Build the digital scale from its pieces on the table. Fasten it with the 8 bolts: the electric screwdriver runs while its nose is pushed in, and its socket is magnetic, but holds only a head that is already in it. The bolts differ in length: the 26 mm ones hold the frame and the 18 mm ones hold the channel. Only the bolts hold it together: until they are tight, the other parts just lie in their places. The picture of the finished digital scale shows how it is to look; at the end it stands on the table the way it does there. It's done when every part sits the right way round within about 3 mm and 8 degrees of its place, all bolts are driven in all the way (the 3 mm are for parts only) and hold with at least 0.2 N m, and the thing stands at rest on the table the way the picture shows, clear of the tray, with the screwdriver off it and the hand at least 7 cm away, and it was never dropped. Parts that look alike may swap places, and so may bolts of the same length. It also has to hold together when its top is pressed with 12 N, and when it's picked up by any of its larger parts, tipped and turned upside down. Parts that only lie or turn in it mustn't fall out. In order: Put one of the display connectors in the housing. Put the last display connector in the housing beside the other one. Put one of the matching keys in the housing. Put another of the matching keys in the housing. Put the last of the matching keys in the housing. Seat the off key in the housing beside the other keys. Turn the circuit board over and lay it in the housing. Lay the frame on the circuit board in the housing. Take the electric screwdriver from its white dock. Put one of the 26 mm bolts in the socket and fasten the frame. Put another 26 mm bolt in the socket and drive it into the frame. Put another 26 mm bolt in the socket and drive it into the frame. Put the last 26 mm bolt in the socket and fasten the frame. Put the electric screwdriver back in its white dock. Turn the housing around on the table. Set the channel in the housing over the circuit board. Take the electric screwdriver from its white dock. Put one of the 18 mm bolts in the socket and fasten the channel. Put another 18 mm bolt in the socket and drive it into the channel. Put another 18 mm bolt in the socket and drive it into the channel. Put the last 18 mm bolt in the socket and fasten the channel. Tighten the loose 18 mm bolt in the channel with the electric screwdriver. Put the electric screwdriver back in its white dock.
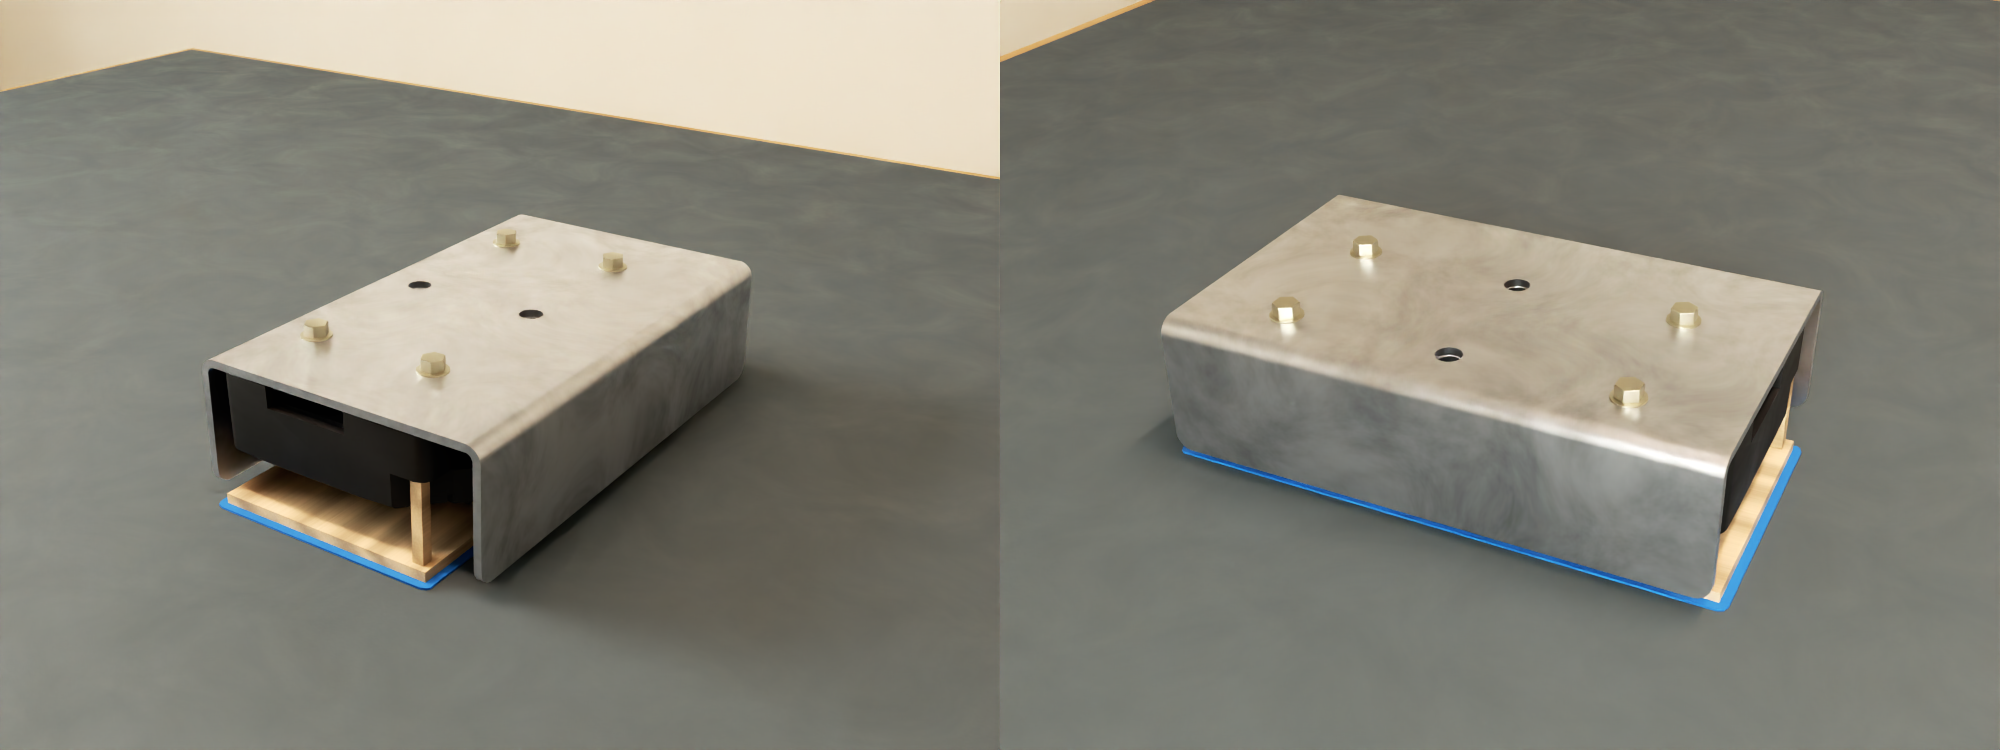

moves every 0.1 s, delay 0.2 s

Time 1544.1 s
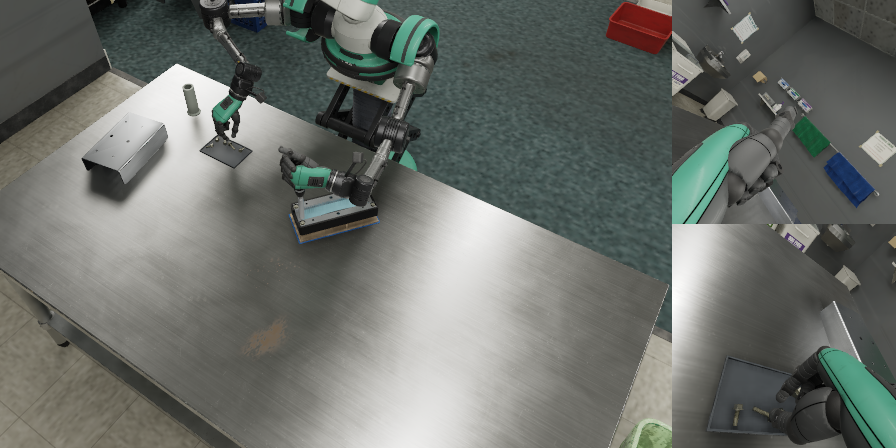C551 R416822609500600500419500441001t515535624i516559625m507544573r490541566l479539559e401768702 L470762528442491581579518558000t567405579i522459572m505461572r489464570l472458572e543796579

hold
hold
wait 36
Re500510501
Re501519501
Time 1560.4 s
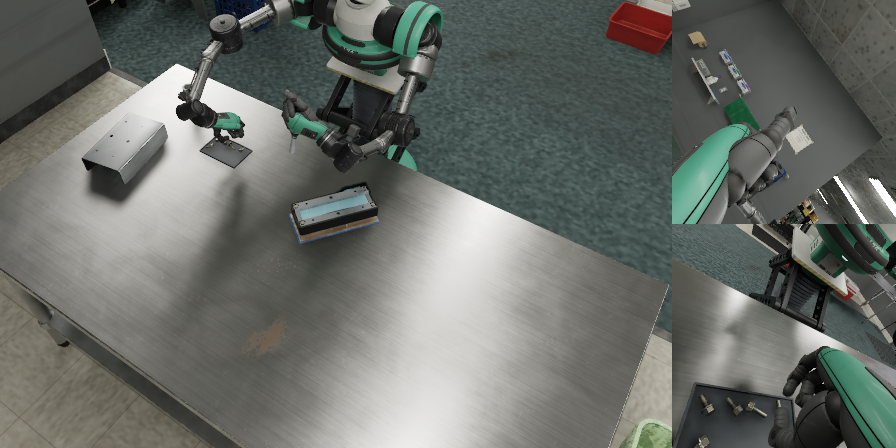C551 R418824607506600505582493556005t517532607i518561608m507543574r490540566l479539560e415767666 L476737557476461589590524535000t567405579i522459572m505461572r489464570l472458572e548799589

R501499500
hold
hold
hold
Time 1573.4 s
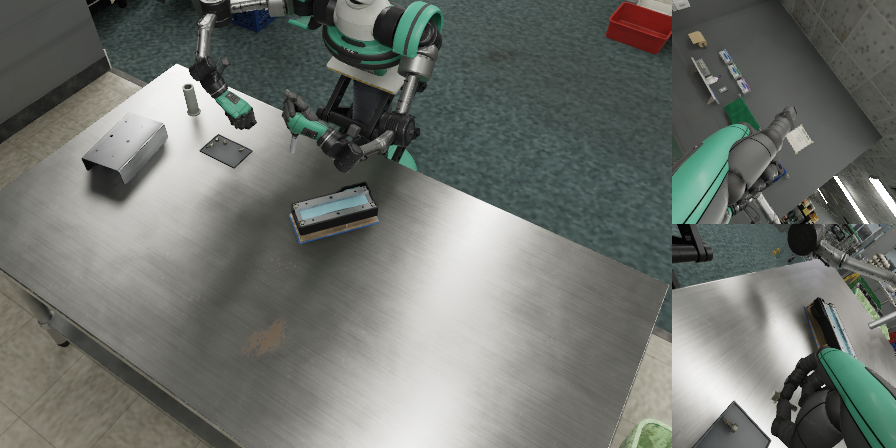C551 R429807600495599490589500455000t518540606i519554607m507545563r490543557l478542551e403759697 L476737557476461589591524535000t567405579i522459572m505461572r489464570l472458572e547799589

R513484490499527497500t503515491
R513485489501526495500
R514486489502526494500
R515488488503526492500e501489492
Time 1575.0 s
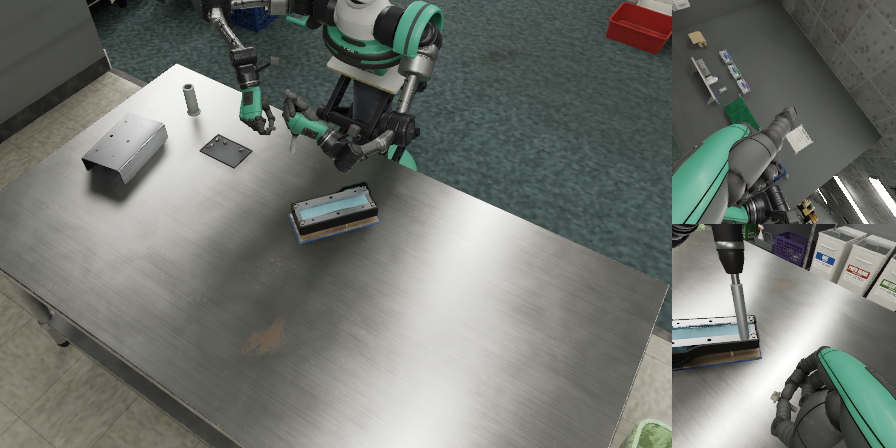C551 R456792578551586497472514405000t519540606i519554607m507545563r490543556l478542551e407753681 L476737557476461589591524535000t567405579i522459572m505461572r489464570l472458572e548799589

R511512485501508474500
R511514485501507474500e503524495
R511515486501507474500
R511514486501507474500t502515491
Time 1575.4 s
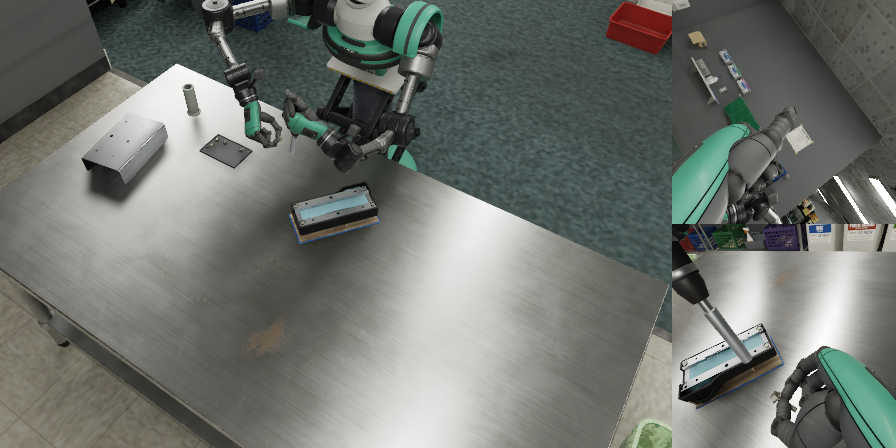C551 R462796570579561492468530410000t519540606i519554607m507545563r490543556l478542551e408763678 L476737557476461589591524535000t567405579i522459572m505461572r489464570l472458572e548799589

R511513486501507474500
R513512486501507474500
R514509486501507476500
R511497488501505484500
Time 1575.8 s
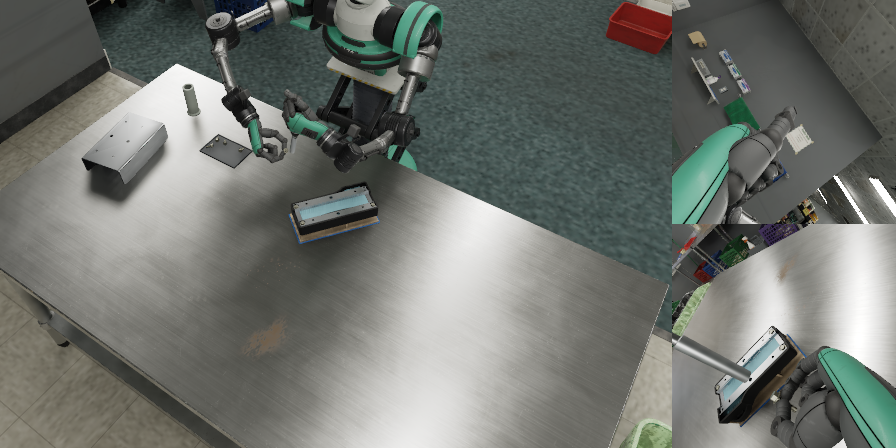C551 R468801564595526484474544414000t519540606i519554607m507545563r490543556l478542551e412777676 L476737557476461589591524535000t567405579i522459572m505461572r489464570l472458572e548799589

R507486491500502492500
R503487496500501497500
hold
R500499501
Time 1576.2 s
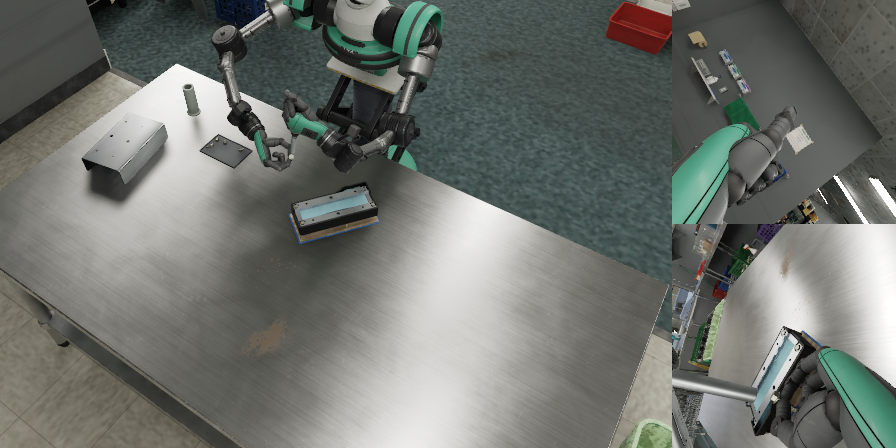C551 R472798559598506479479550416000t519540606i519554607m507545563r490543556l478542551e414781673 L476737557476461589591524535000t567405579i522459572m505461572r489464570l472458572e548799589

hold
hold
hold
hold
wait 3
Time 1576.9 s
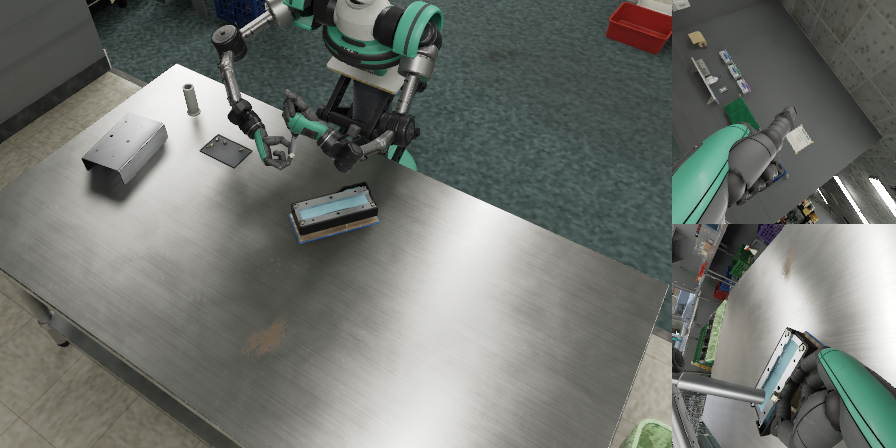C551 R472798559598506479479551417000t519540606i519554607m507545563r490543556l478542551e414781673 L476737557476461589591524535000t567405579i522459572m505461572r489464570l472458572e548799589

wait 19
Rt501515491
hold
hold
hold
hold
R500497500498499501500
R499494500495499502500
R500493500494499501500
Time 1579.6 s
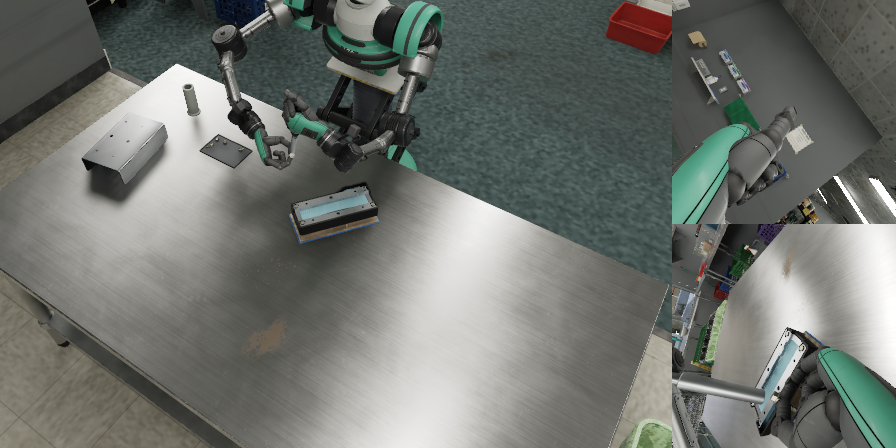C551 R472798559598506479479550416000t518540606i519554607m507545563r490543556l478542551e414781673 L476737557476461589591524535000t567405579i522459572m505461572r489464570l472458572e548799589

R501494500e499499500
R501496499
R500496499
R501496500
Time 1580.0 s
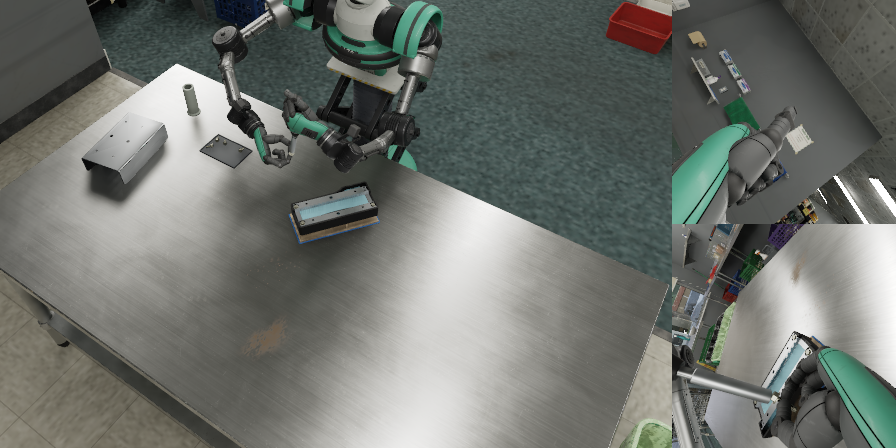C551 R472795558598506480479545413000t518540606i519554607m507545563r490543556l478542551e414781673 L476737557476461589591524535000t567405579i522459572m505461572r489464570l472458572e548799589

hold
R501497502
R501497502
R501497502499500501500
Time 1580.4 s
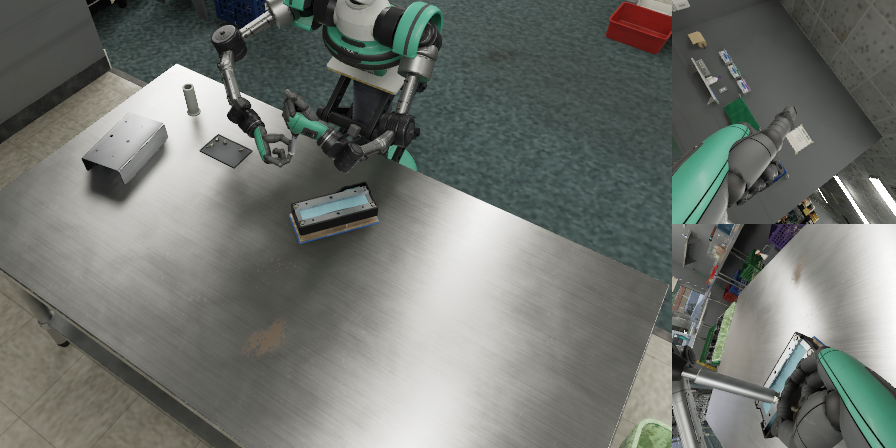C551 R472795558598506480479545413000t518540606i519554607m507545563r490543556l478542551e414780673 L476737557476461589591524535000t567405579i522459572m505461572r489464570l472458572e548799589

R501497502497499501500
R501496501495499501500
R502495499494499501500
R502495498493499501500i504484488
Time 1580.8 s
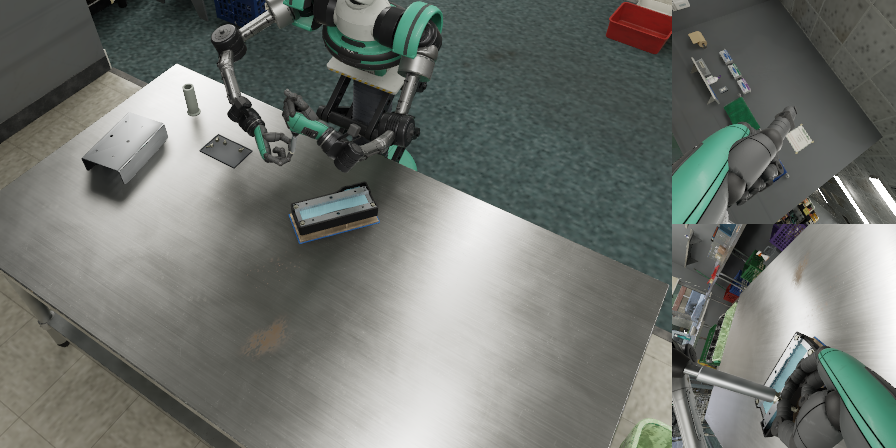C551 R472794559598507480479543412000t518540606i519555607m507545563r490543556l478542551e414781674 L476737557476461589591524535000t567405579i522459572m505461572r489464570l472458572e548799589

R501494497493499501500
R501494497493498501500
R501494498492498501500
R501495499492499501500
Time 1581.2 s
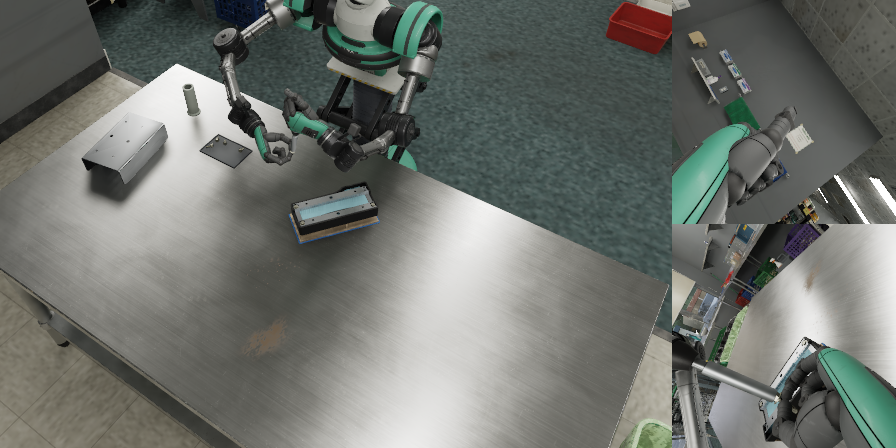C551 R473793558598506481480534408000t517540606i519555608m507545563r490543556l478542551e416785673 L476736557476462589591524535000t567405579i522459572m505461572r489464570l472458572e548799589

R501498499492499501500
R501498498491498501500
R500498498490498501500
R500498498492498501500
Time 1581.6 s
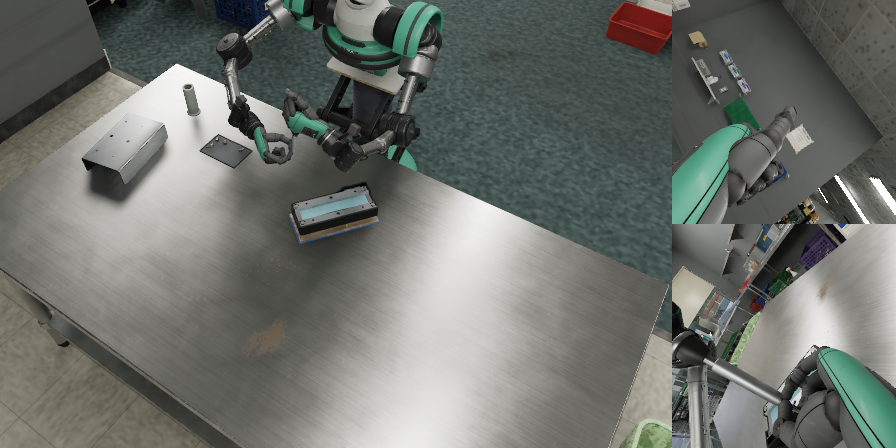C551 R473792557598505483482522404000t517541606i519555608m507545563r490543556l478542551e419790673 L476736557476462589591524535000t567405579i522459572m505461572r489464570l472458572e548799589

hold
R501499500501500500500t503515491
R501499500503501500500
R500499500504501500500
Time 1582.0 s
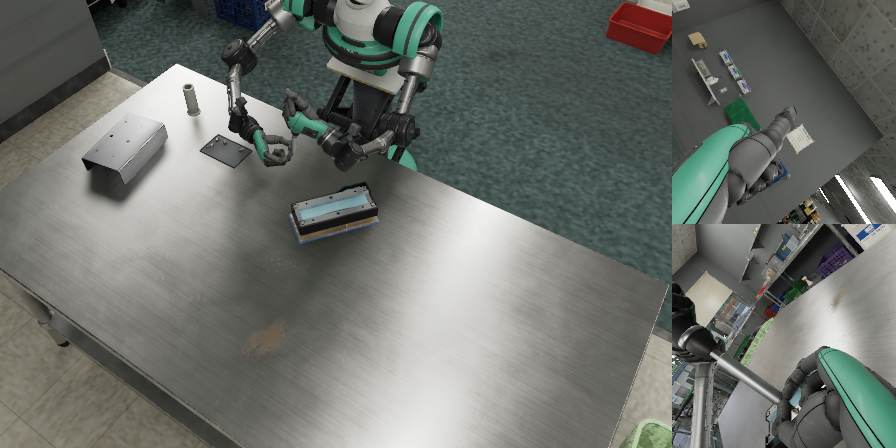C551 R472792557599505484484514402000t518540606i519555608m507545563r490543556l478542551e421793672 L476736557476462589590524535000t567405579i522459572m505461572r489464570l472458572e548799589

hold
hold
hold
hold
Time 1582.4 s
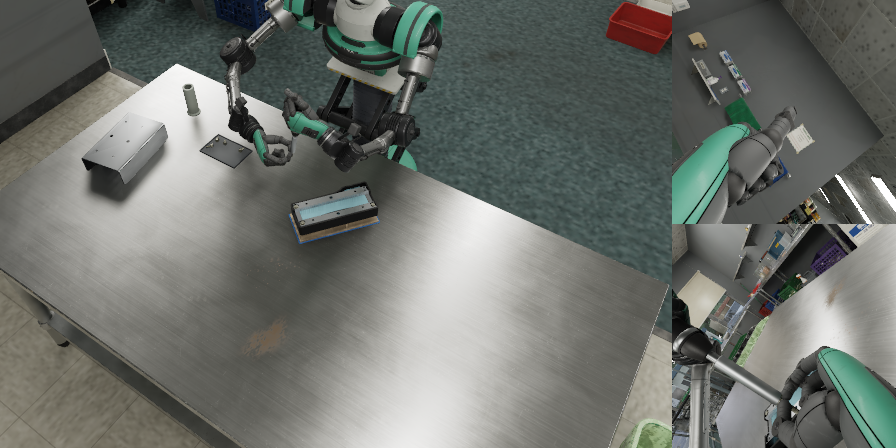C551 R472793557598505483483518403000t518540606i519555608m507545563r490543556l478542551e420791673 L476737557476462589590524535000t567405579i522459572m505461572r489464570l472458572e548799589

hold
hold
hold
hold
hold
Ri504484487
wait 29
Rt502512493i503486489
R501499501t501505498i501494497
R499500501t500499500i500501500
R493500502
R487500503t500498500i500502500
